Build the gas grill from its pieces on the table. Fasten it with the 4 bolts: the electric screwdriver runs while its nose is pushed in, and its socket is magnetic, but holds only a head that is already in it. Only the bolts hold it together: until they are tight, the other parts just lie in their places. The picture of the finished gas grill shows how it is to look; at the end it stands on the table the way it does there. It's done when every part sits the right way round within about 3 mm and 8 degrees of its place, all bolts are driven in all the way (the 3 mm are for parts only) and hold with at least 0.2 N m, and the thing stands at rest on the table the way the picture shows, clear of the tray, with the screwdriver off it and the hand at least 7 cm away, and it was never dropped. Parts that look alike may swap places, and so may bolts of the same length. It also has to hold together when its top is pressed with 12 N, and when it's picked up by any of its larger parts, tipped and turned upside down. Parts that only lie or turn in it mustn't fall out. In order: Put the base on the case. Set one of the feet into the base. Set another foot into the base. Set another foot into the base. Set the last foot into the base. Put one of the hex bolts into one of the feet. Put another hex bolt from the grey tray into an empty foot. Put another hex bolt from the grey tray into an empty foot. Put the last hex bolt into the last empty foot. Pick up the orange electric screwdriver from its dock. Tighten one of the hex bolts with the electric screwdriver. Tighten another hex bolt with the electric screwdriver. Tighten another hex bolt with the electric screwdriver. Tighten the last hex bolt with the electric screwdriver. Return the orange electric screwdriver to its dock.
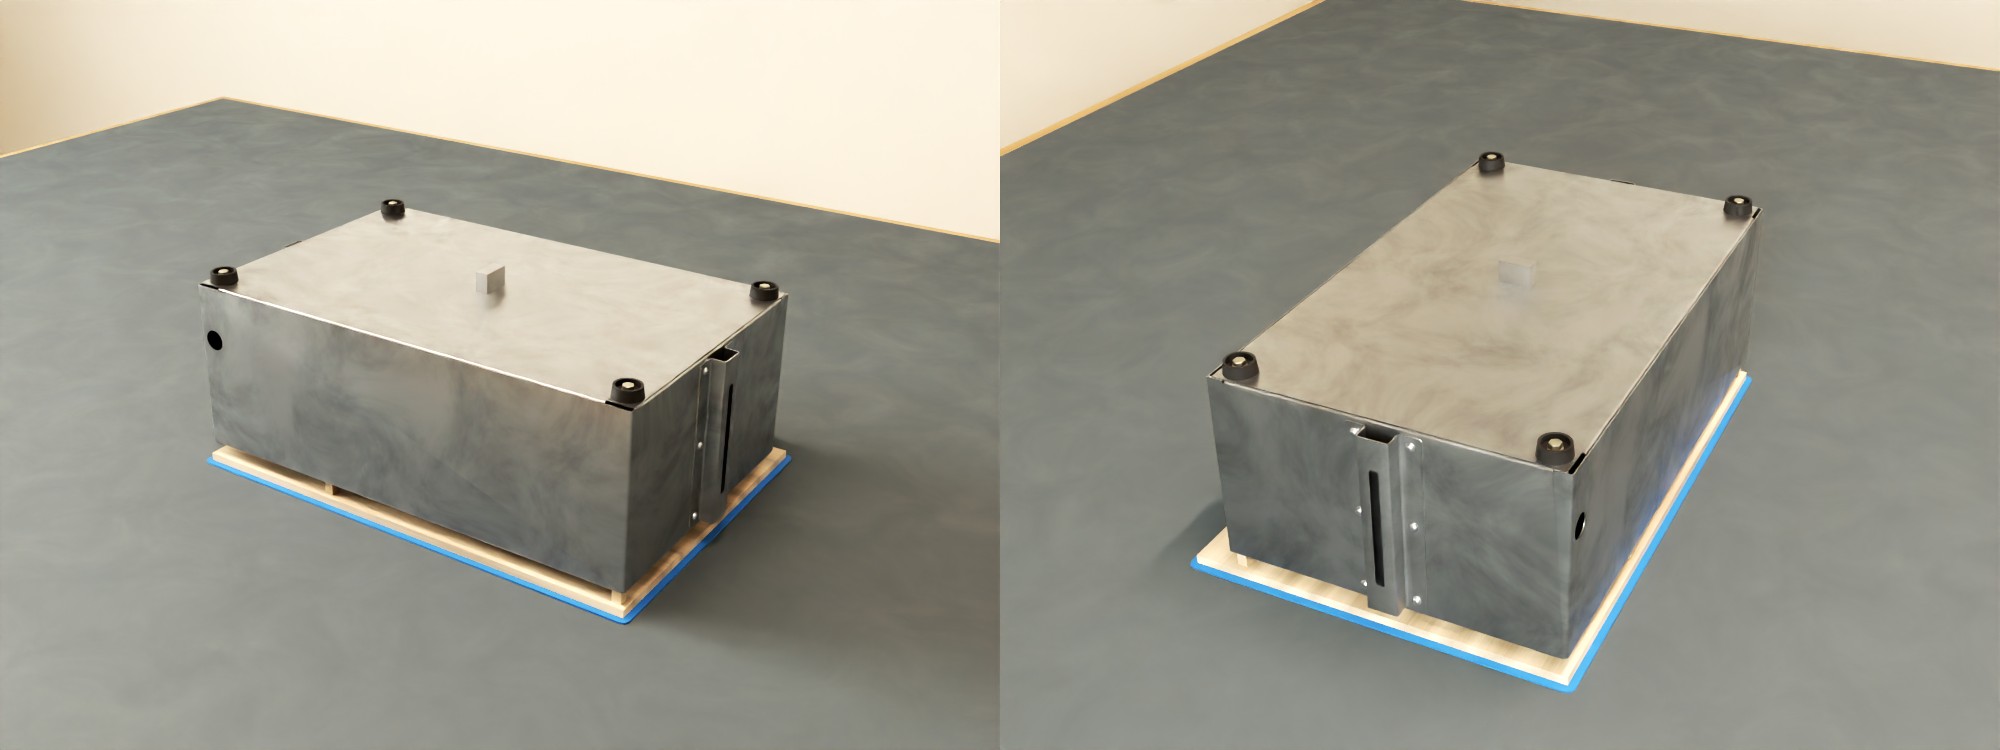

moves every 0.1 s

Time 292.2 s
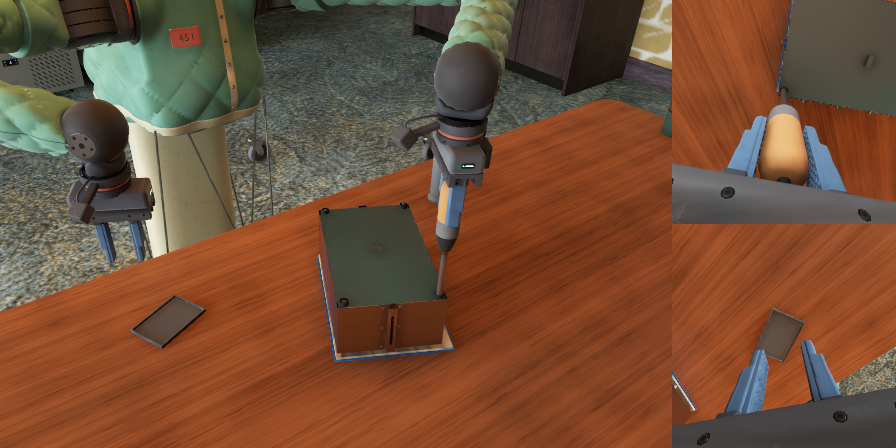C534 R417645439501600502401501486034e295570464 L542626445498600499491501600035e567566569

hold
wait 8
L499502502
L499500502
L499494503e494501493
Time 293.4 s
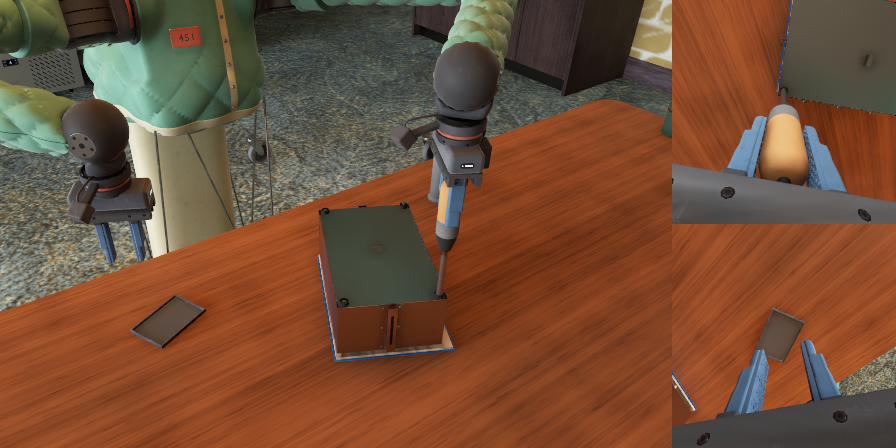C534 R417645439501600502401501485034e295570464 L542626445498600499492501600035e567566569

L498488504
L497481510
L497473519
L496476530e509492514
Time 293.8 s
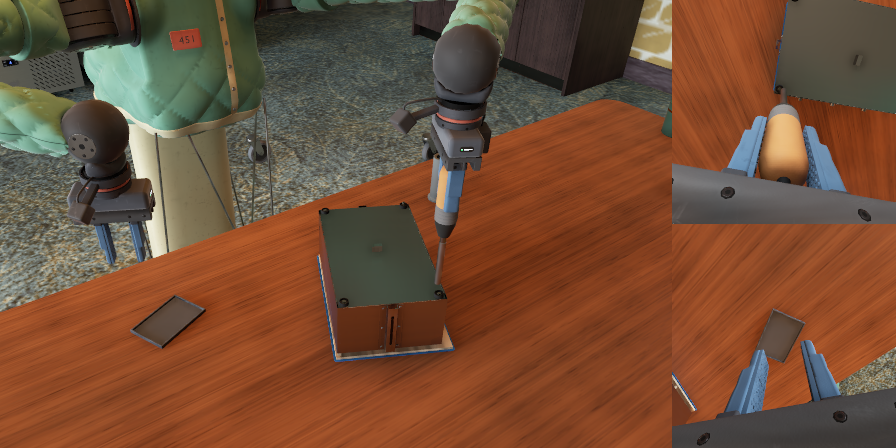C534 R417645439501600502401501485034e295571464 L541619449497600499492501600035e568563573

L494482539
L493486546e516494527
L494491549
L494493549e517499530
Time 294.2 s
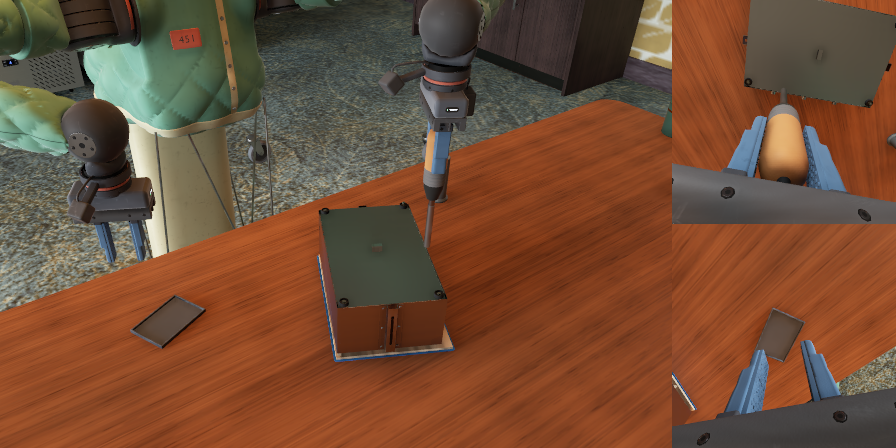C534 R417645439501600502401501485034e295571464 L539614464498600499492501600035e576559587

L492494549
L491496550e514500530
L492497551
L492497550e513502531
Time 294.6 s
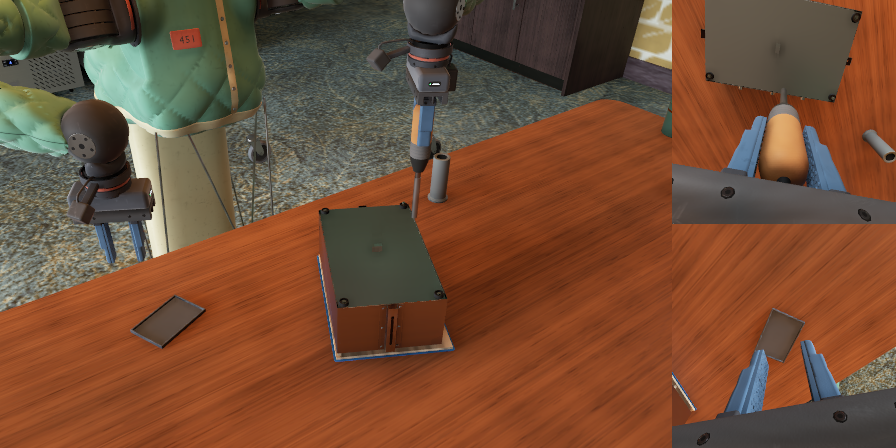C534 R417645439501600502401501486034e295571464 L535613485498600499492501600035e584557604

L492499550
L494503546e511505528
L496507542
L497508532
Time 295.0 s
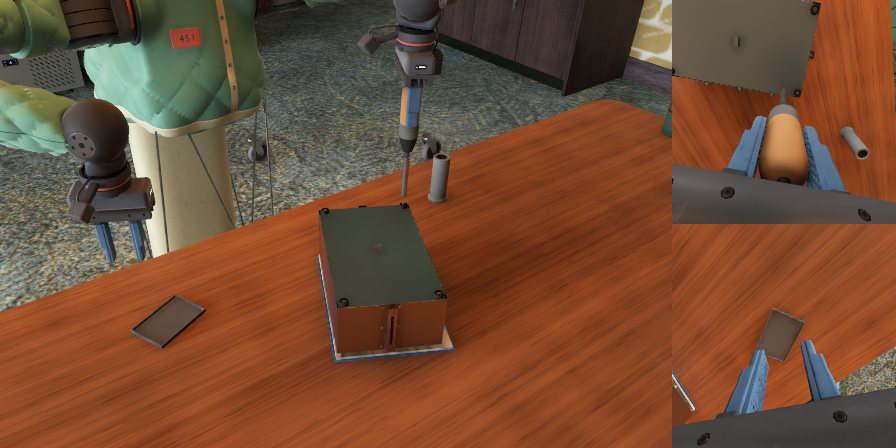C534 R417645439501600502401501485034e295571464 L531614506497600499492501600035e589558618

L498507521
L499503511
hold
hold
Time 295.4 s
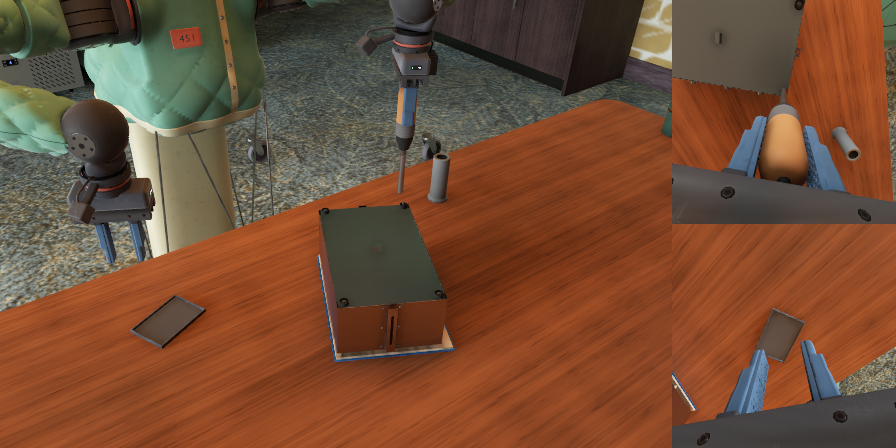C534 R417645439501600502401501486034e295571464 L531617512497600499492500600035e590560622

hold
hold
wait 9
L501499502
L503503503e500502497
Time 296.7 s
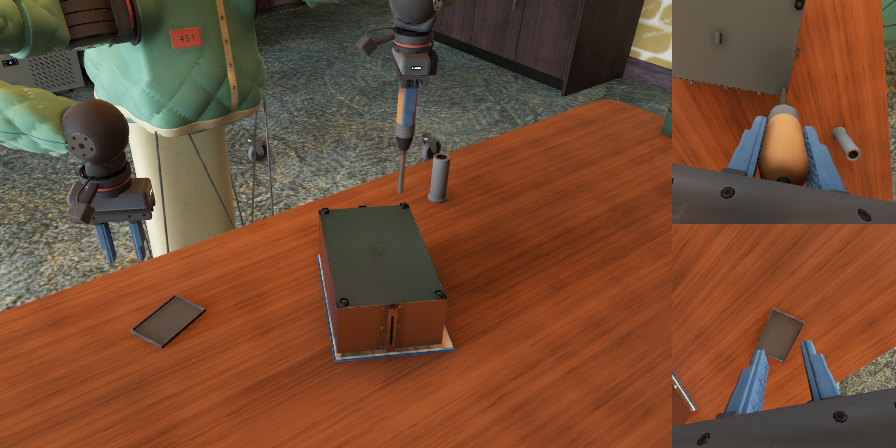C534 R417645439501600502401501485034e295571464 L531617512497600499492500600035e590560623

L505508503
L506509503
L505509503
L503505502
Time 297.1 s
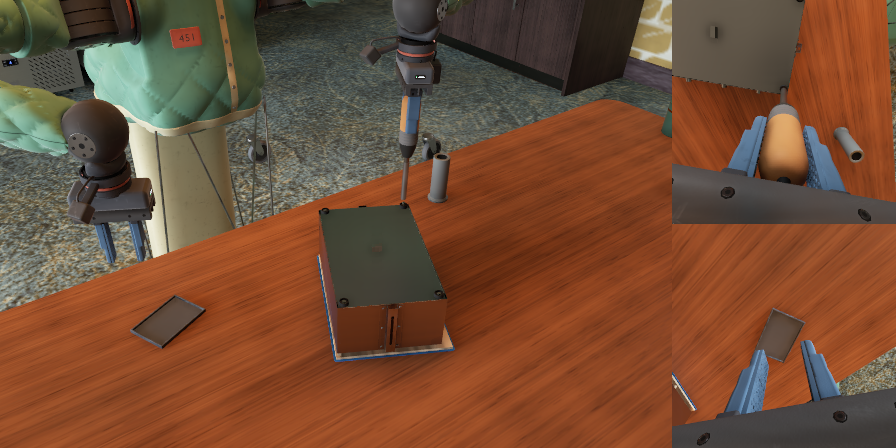C534 R417645439501600502401501486034e295571464 L533622512497600499492500600035e591562624

L501502502
L500500502
L499500502
L500499503
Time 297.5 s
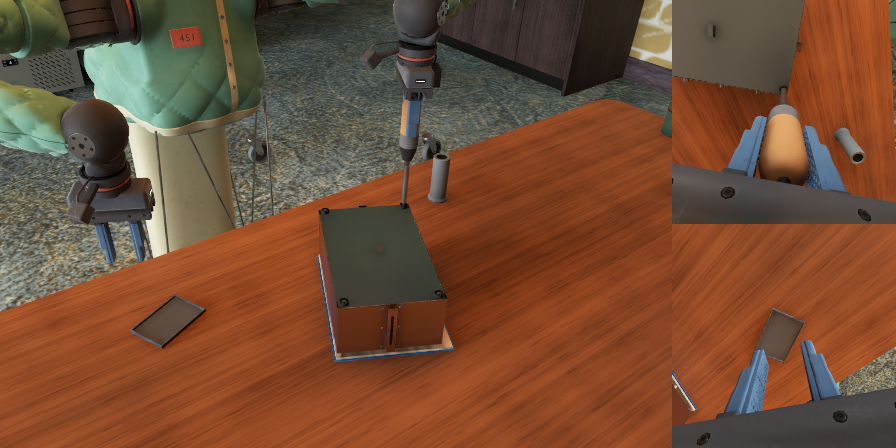C534 R417645439501600502401501486034e295571464 L533623513497600499492500600035e591563624

L500499503
L499499502
L498499501
L498499500
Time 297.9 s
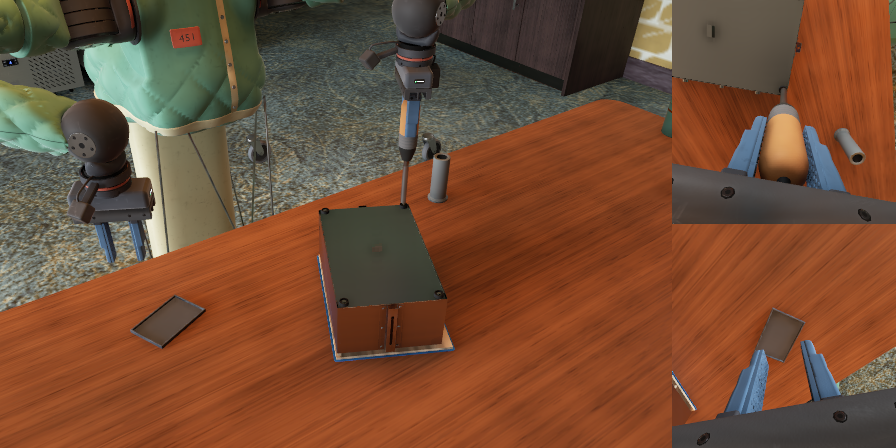C534 R417645439501600502401501485034e295571464 L533623513498600499492501600035e591563624

L499499499
L501499499
L502499499
L503499501
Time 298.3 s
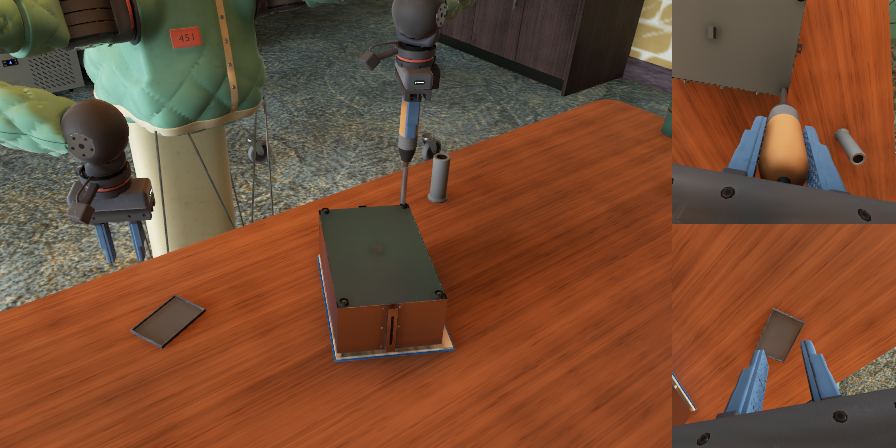C534 R417645439501600502401501486034e295571464 L533623512497600500492500600035e591563623

L503499502
L502499504
L501498504
L500499504
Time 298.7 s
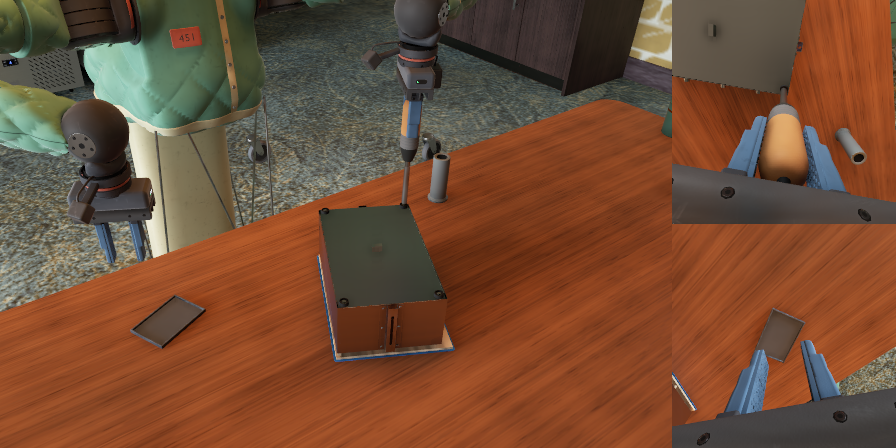C534 R417645439501600502401501485034e295571464 L533623512497600499492501600035e591563624

L499499503
L498500502
L498501501
L499502501e499501494
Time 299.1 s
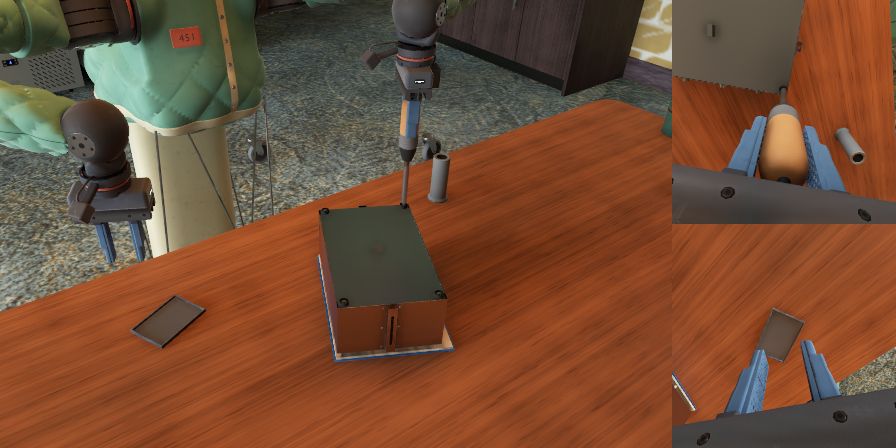C534 R417645439501600502401501486034e295571464 L533623513498600499492501600035e591563624

L499504501
L499504502
L499505502
L500504501
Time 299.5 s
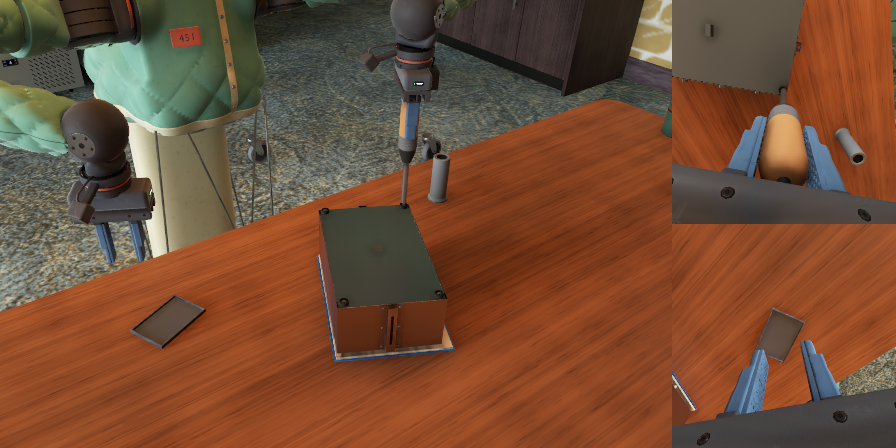C534 R417645439501600502401501485034e295571464 L533624513498600499492500600035e591563623

L500504500
L499505501
hold
L500505503
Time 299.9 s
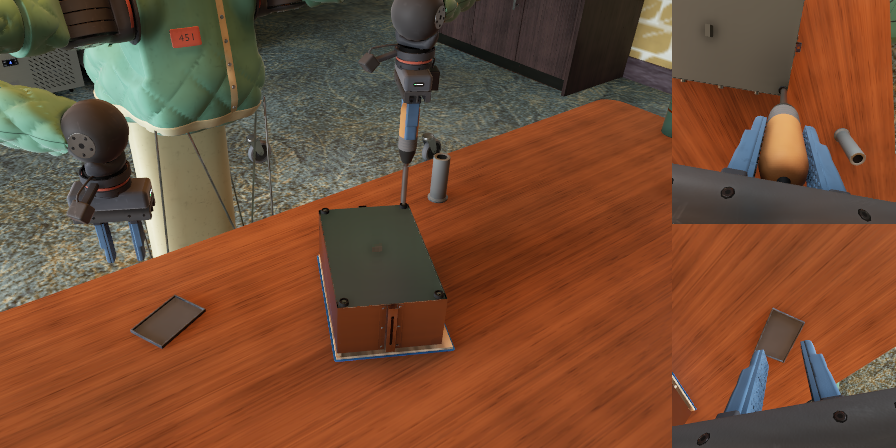C534 R417645439501600502401501485034e295571464 L533624513498600500492500600035e591563623

hold
L499506502
L500506501
hold
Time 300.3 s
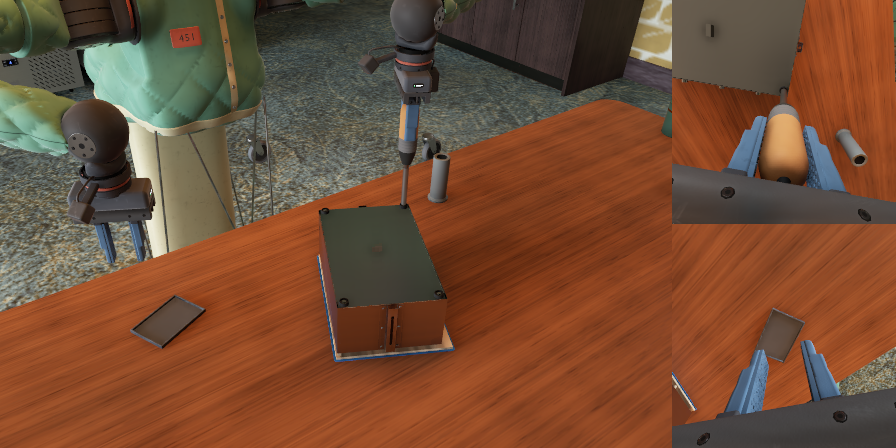C534 R417645439501600502401501486034e295571464 L533625512498600499492501600035e591563623

hold
hold
hold
hold
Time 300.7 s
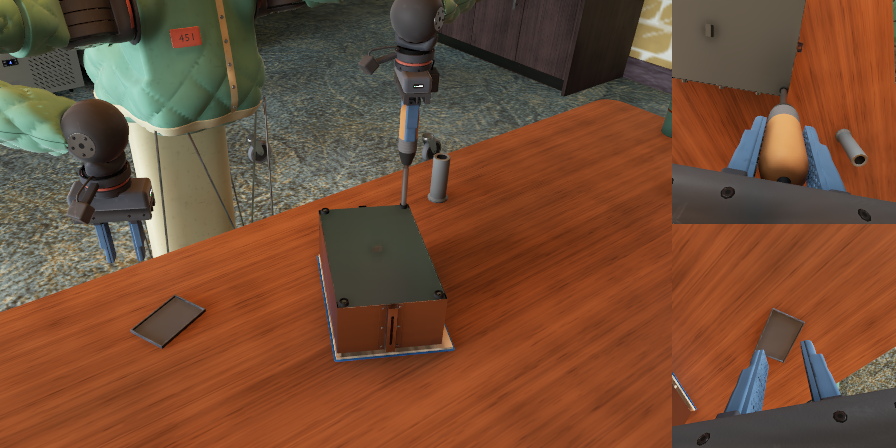C534 R417645439501600502401501486034e295571464 L533625512498600499492501600035e591563623

hold
hold
L500503502
hold
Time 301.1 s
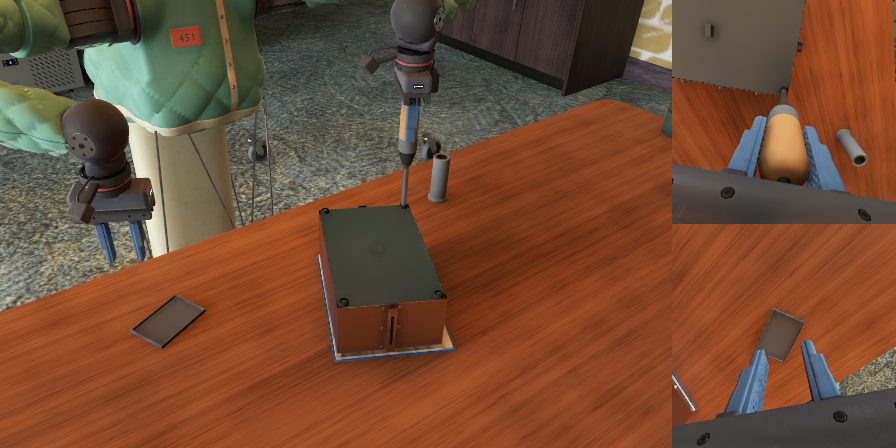C534 R417645439501600502401501485034e295571464 L533625512498600499492501600035e591563623

hold
L501503502
hold
hold
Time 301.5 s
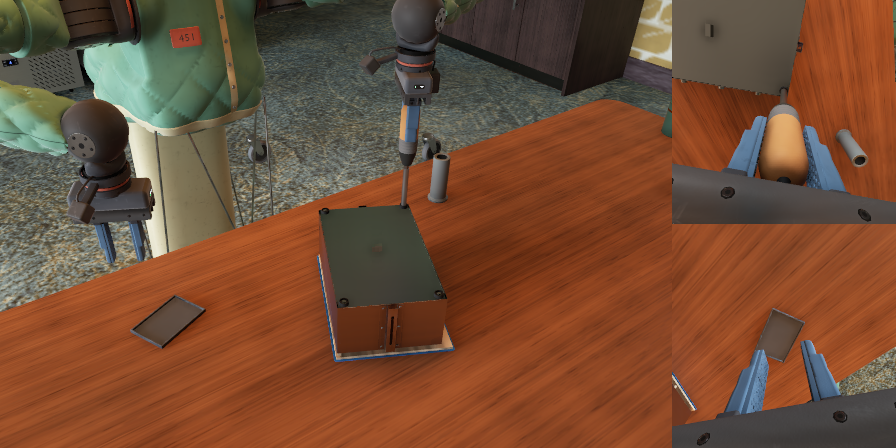C534 R417645439501600502401501486034e295571464 L533625512498600499492501600035e591564624

L500503502
hold
hold
hold
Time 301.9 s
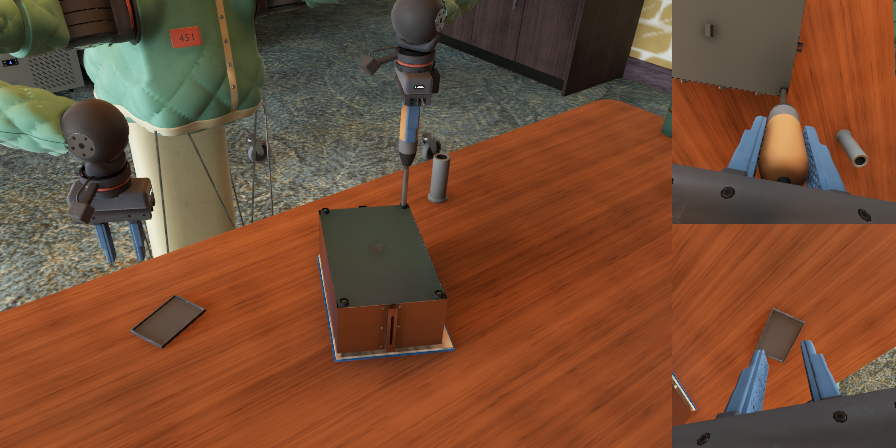C534 R417645439501600502401501486034e295571464 L533626513498600499492501600035e591564624

hold
hold
hold
hold
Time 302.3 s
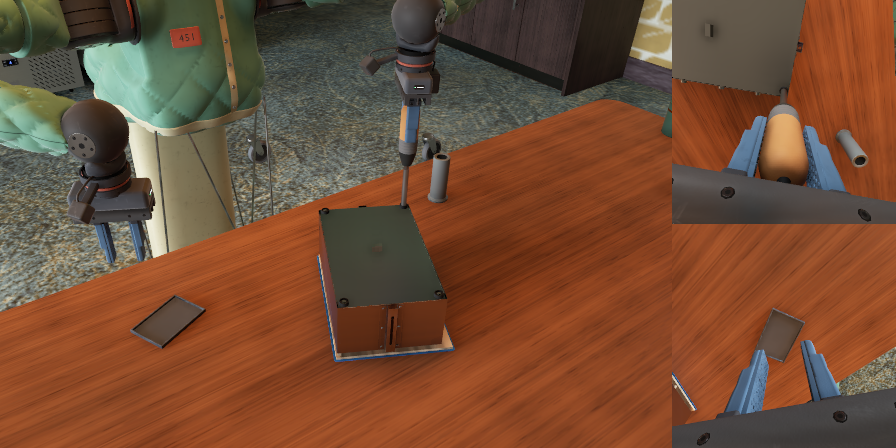C534 R417645439501600502401501486034e295571464 L533626513498600499492501600035e591564624

L501502501
L501503501
hold
hold
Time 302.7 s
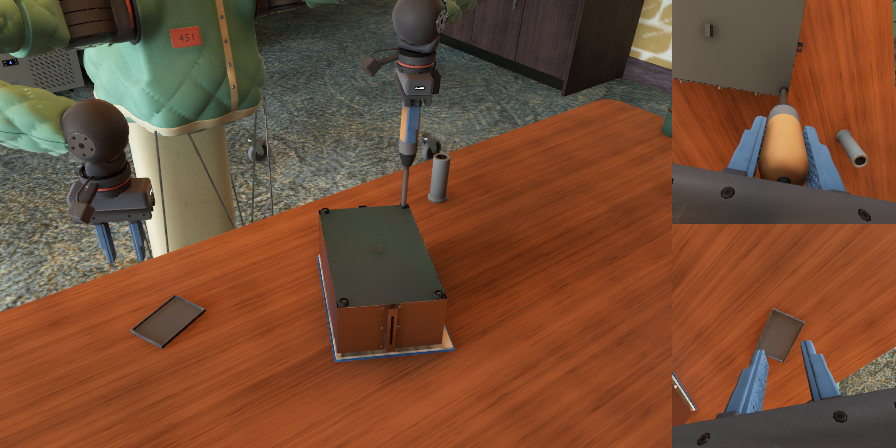C534 R417645439501600502401501485034e295571464 L533626512497600499492500600035e591564623

L500502501
hold
L500503502
hold
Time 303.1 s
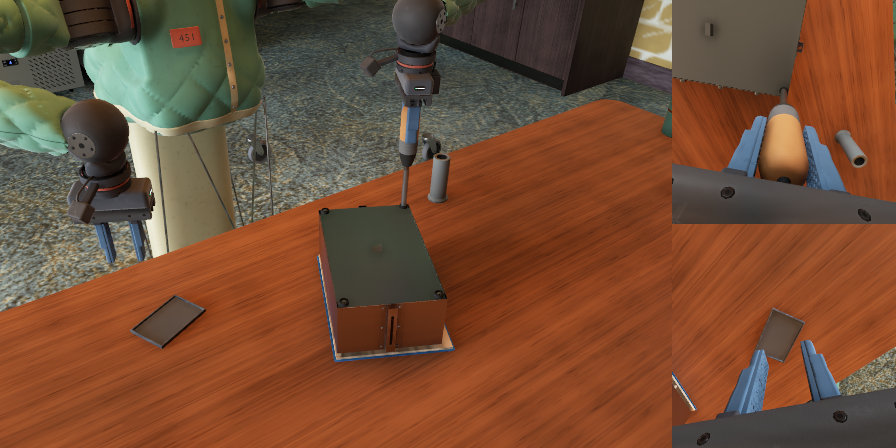C534 R417645439501600502401501485034e295571464 L533626512497600500491500600035e591564623

hold
L500503502
hold
hold
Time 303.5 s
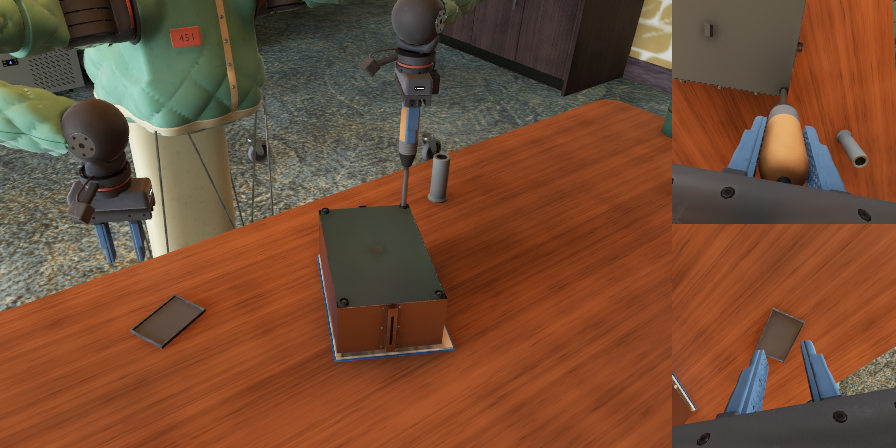C534 R417645439501600502401501485034e295571464 L533626512498600499492501600035e591564623

L500503502
hold
L501504502
hold
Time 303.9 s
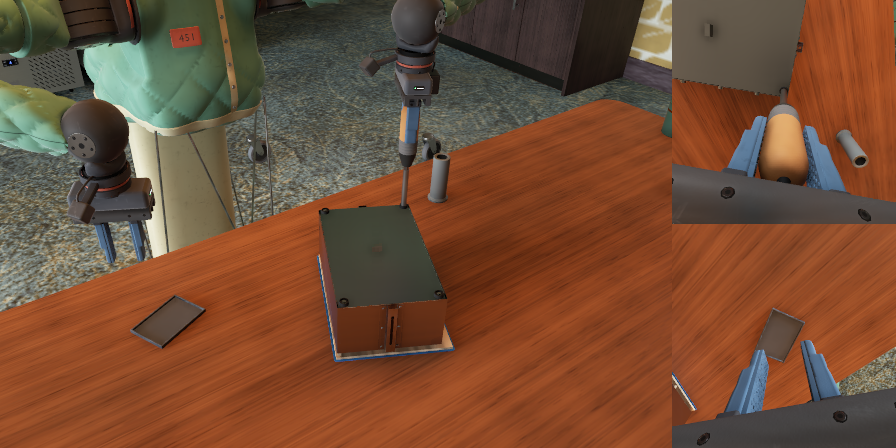C534 R417645439501600502401501486034e295571464 L533626512498600499492501600035e591564623

hold
hold
hold
hold
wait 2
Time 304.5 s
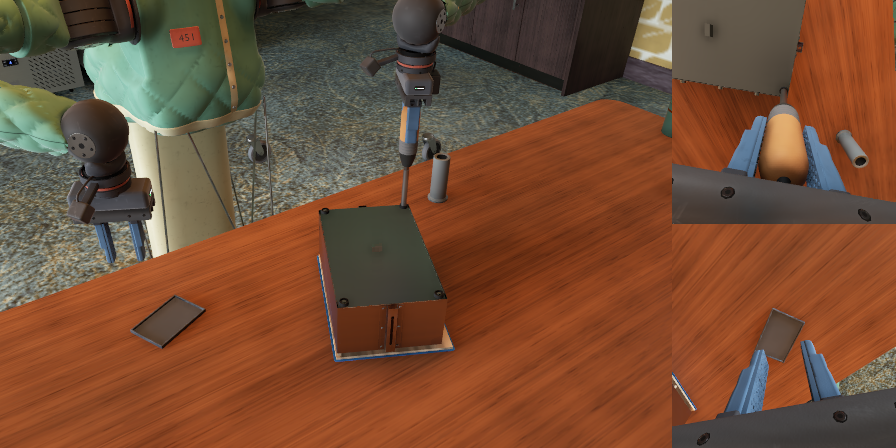C534 R417645439501600502401501486034e295571464 L533626512497600499492501600035e591564624

hold
hold
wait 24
L500503502
L501501502
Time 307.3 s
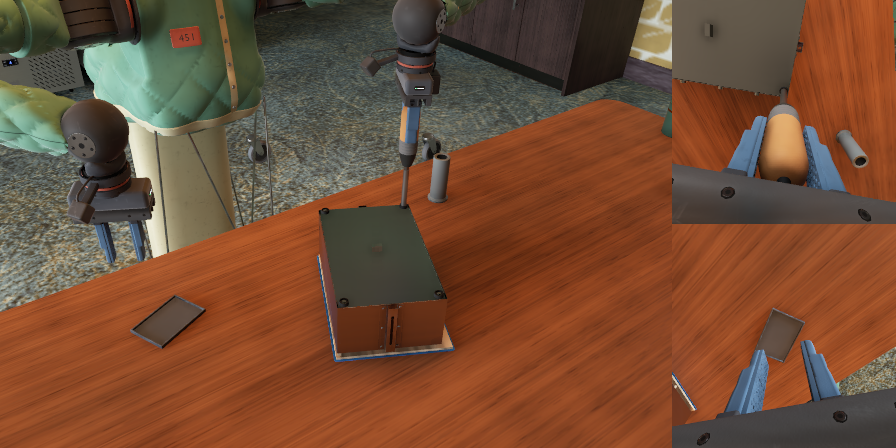C534 R417645439501600502401501486034e295571464 L533626513497600499492501600035e591564624

L501496503
L502490505
L504486512e500495507
L509482522
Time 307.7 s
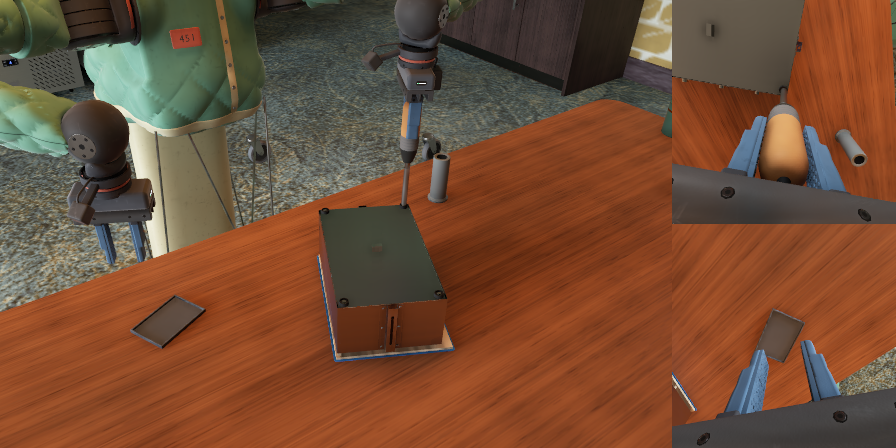C534 R417645439501600502401501485034e295571464 L534624514497600499492501600035e591563626

L514484533
L519490542
L523495546e507508546
L525496545
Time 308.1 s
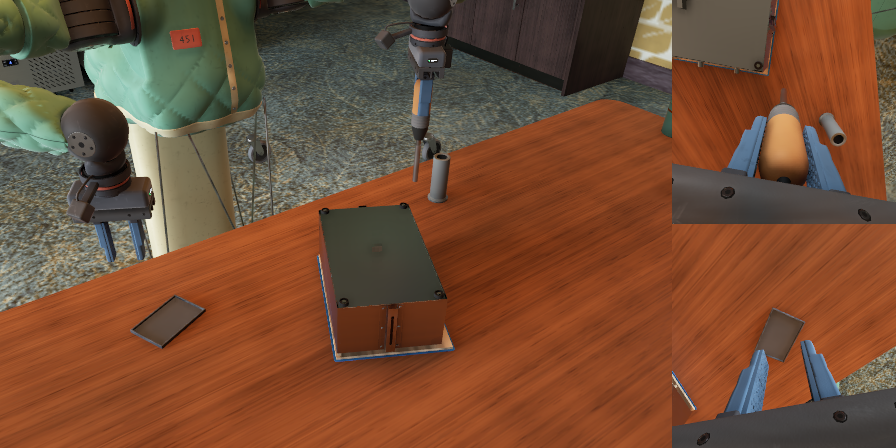C534 R417645439501600502401501486034e295571464 L541619530497600499492501600035e594564644

L525496545
L522496545e501510547
L520496545
L520497547
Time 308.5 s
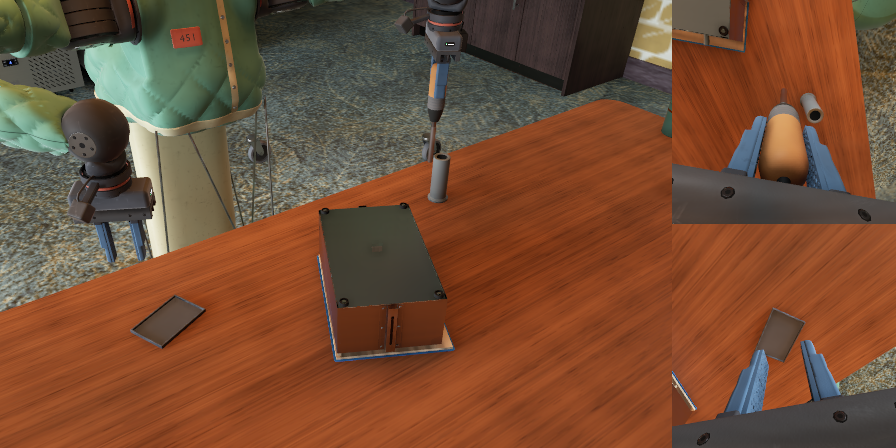C534 R417645439501600502401501486034e295571464 L550618549497600499492501600035e594568667

L520499545
L519501541
L515507532
L510513522e496509521
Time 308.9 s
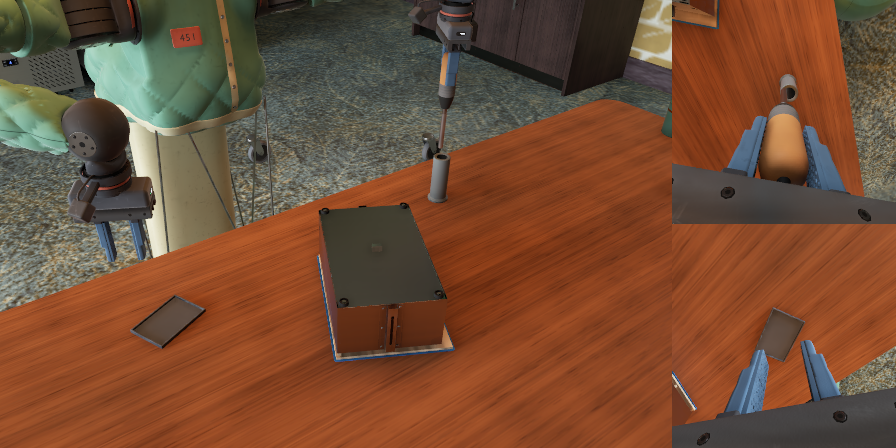C534 R417645439501600502401501486034e295571464 L558620566497600499492501600035e591575686

L504520512
L500525505
L499530502
L499530501
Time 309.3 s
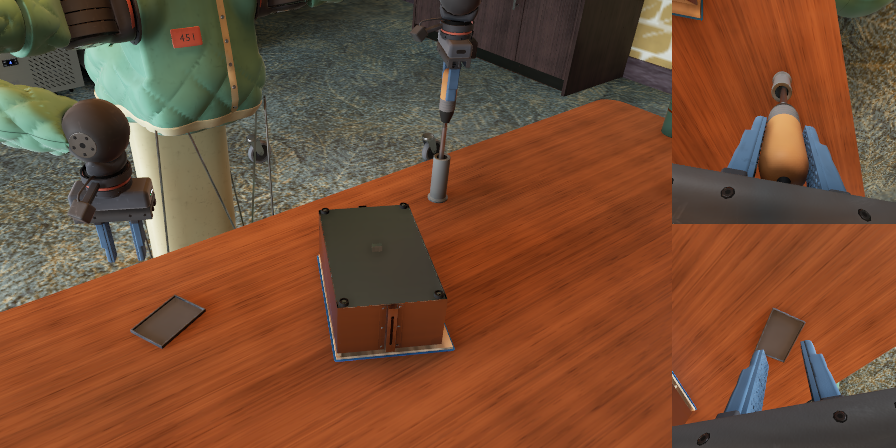C534 R417645439501600502401501486034e295571464 L559631569497600499492500600035e590579690

L498529501
L498529500e502504493
L499526500
L499523500
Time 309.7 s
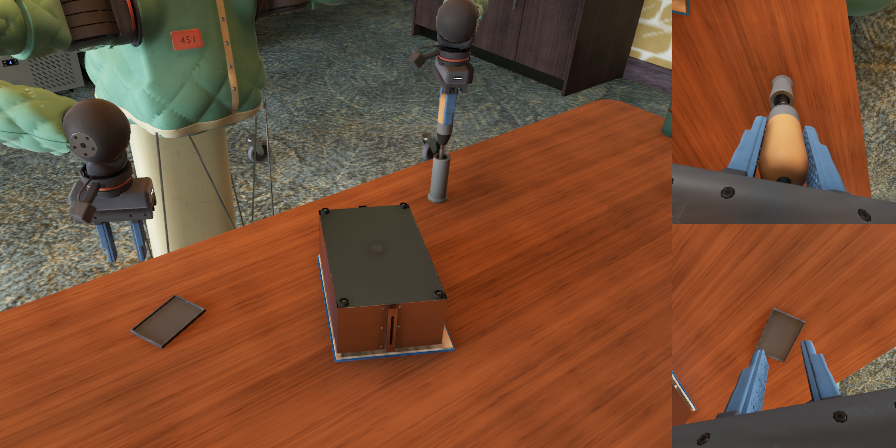C534 R417645439501600502401501485034e295572464 L559643569497600499492500600035e590582690

L500516501
L500511501
L500504501
hold
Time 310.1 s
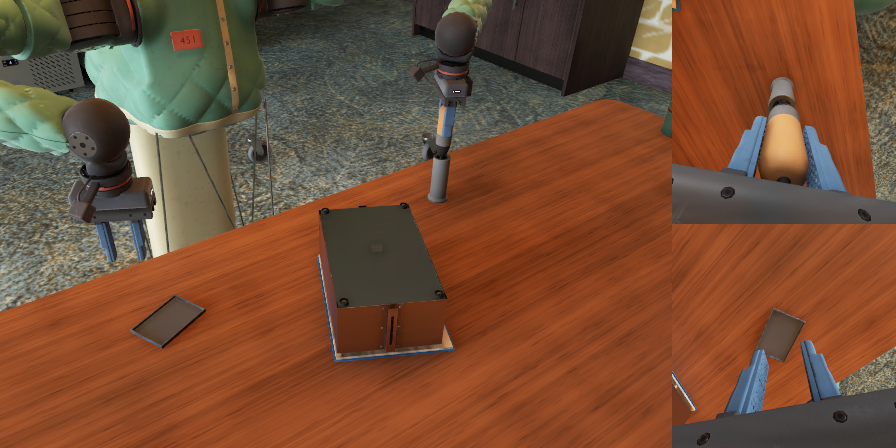C534 R417645439501600502401501485034e295572464 L559651569497600499492500600035e590584690

L499498501
hold
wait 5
L499498501
L499501500
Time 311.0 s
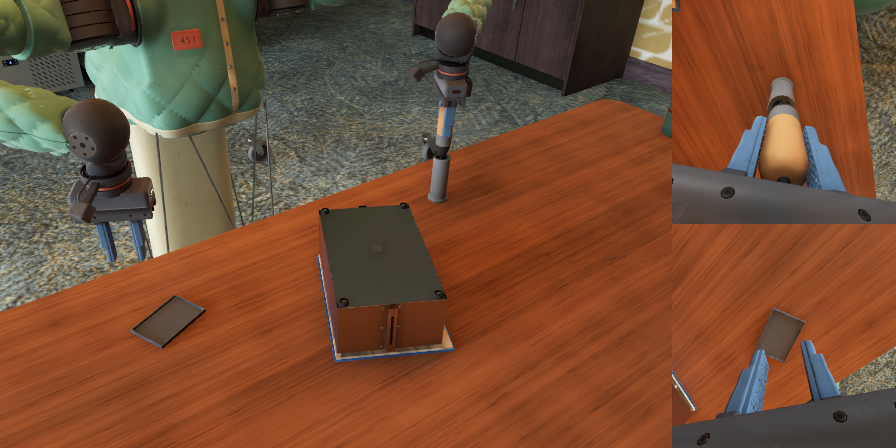C534 R417645439501600502401501485034e295572464 L559651569497600499492500600035e590584690

L499503500
L499503500
L499502501
L499502501
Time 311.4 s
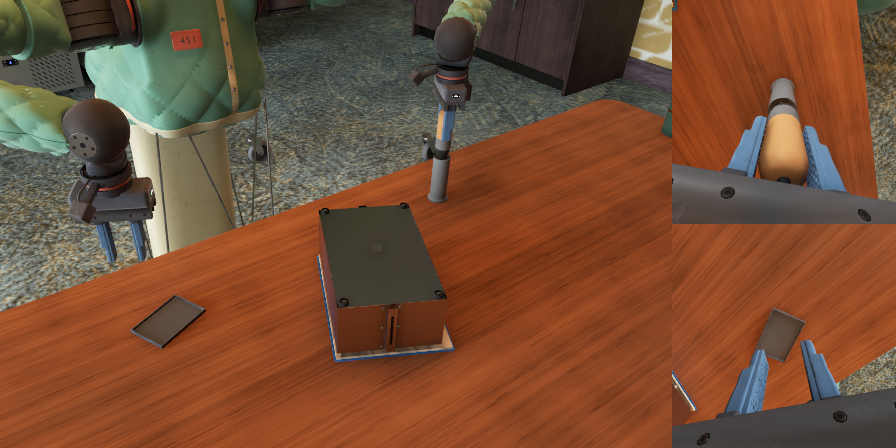C534 R417645439501600502401501485034e295572464 L559653569497600499492501600035e590584689

L499501500
L499500501500500500500
hold
L499498501
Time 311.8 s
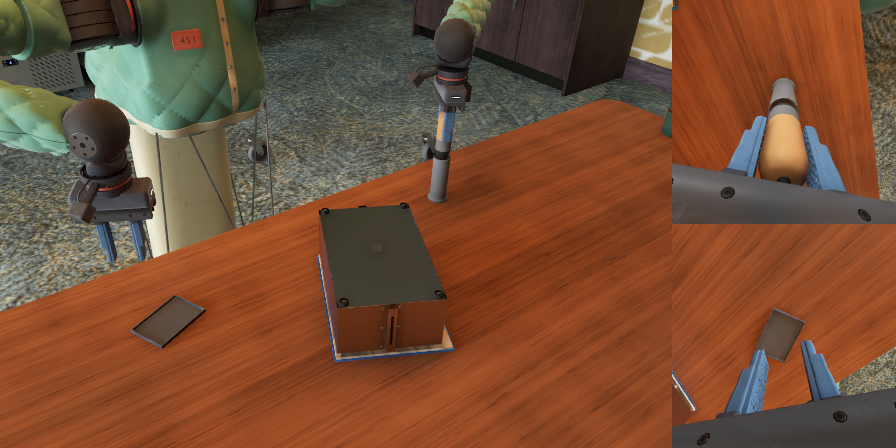C534 R417645439501600502401501485034e295572464 L559654569498600499492501600035e590585689

hold
L499499501500500500527
hold
hold
hold
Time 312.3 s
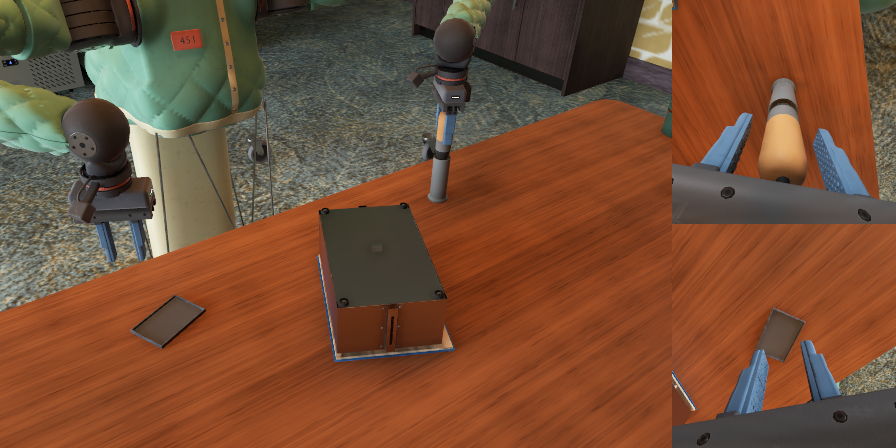C534 R417645439501600502401501485034e295572464 L559654569498600499492501600062e590585689

hold
L500494500
L500489500
L499477500
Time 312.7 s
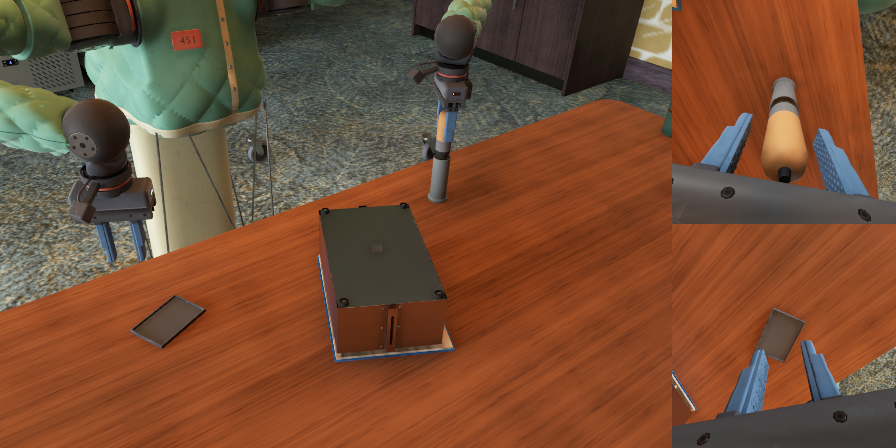C534 R417645439501600502401501485034e295572464 L559651569498600499492501600062e590584689

L499467500
L499460499
L498458500e501487494
L498464501
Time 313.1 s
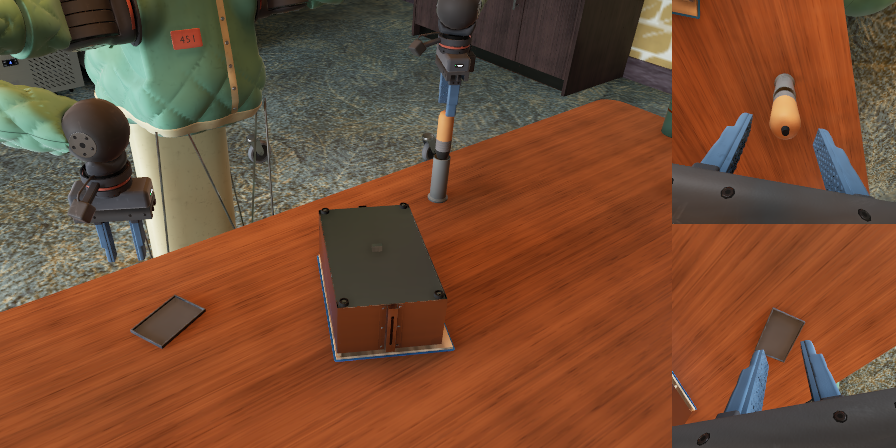C534 R417645439501600502401501485034e295572464 L559634568498600498492501600062e590581690

L499474502
L500486502
hold
hold
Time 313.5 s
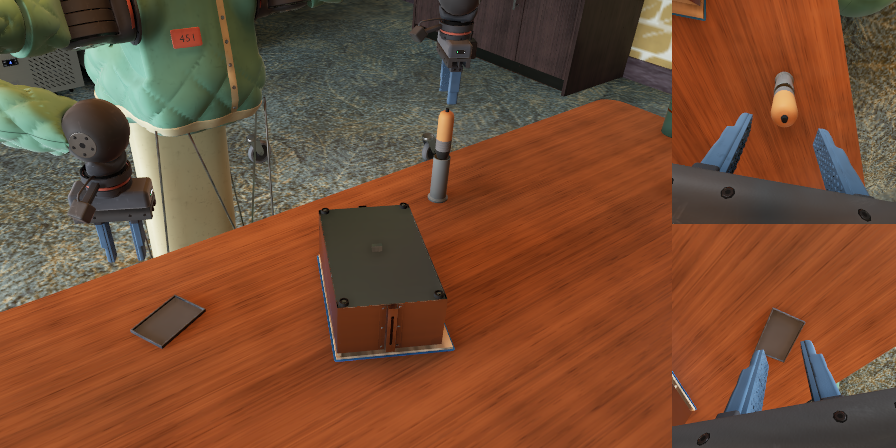C534 R417645439501600502401501486034e295571464 L559630568498600499492501600062e590579690

hold
hold
hold
hold
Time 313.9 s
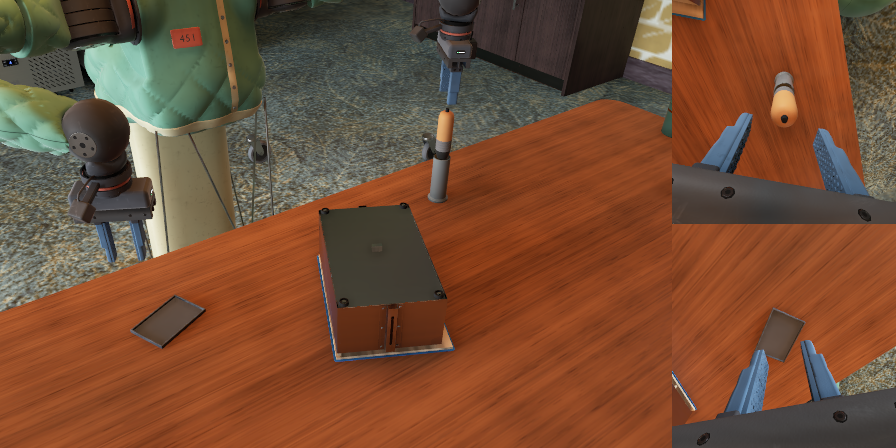C534 R417645439501600502401501486034e295571464 L559630569498600499492501600062e590579690

hold
hold
hold
hold
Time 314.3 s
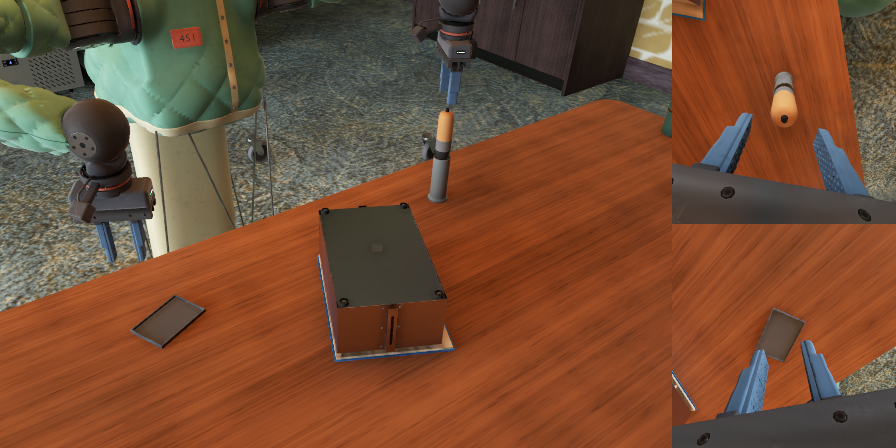C534 R417645439501600502401501485034e295571464 L559630569498600499492501600062e590579690

done
